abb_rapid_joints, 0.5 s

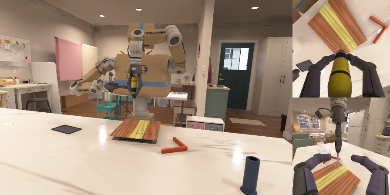R joints 29 46 -63 140 7 -25 131, 360 -28 267, 58 82 0, 82 -58 0, 46, tips 0 -32 130, 0 31 130. L joints 129 -2 -115 79 -70 41 51, 413 70 257, 1 -2 -100, 50 87 -1, 25, tips 0 21 146, 0 -21 146. Torso joints 457. Base. Camera 1319 361 378, -96 -24 -16, -24 97 4
T_ROB_R: MoveAbsJ [28.7,45.7,-63.1,139.6,7.5,-25.4,131.0], vmax, fine, tool0;
T_ROB_R: g_MoveTo 45.6;
T_ROB_R: Set_thumb [0.0,-31.6,129.9];
T_ROB_R: Set_index [0.0,30.6,130.4];
T_ROB_L: MoveAbsJ [128.9,-2.3,-115.1,78.8,-70.0,40.9,50.7], vmax, fine, tool0;
T_ROB_L: g_MoveTo 24.8;
T_ROB_L: Set_thumb [0.0,20.6,145.8];
T_ROB_L: Set_index [0.0,-20.8,145.8];
Set_torso [456.9];
Set_base [0.0,0.0,0.0];

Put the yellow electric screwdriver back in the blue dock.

T_ROB_R: MoveAbsJ [28.9,45.5,-63.2,139.3,7.3,-25.2,131.2], vmax, fine, tool0;
T_ROB_R: g_MoveTo 45.8;
T_ROB_R: Set_thumb [0.0,-31.7,129.7];
T_ROB_R: Set_index [0.0,30.9,130.2];
T_ROB_L: MoveAbsJ [128.4,-6.3,-114.8,76.3,-68.7,41.7,48.0], vmax, fine, tool0;
T_ROB_L: g_MoveTo 9.9;
T_ROB_L: Set_thumb [0.0,-2.2,135.9];
T_ROB_L: Set_index [0.0,11.4,130.7];
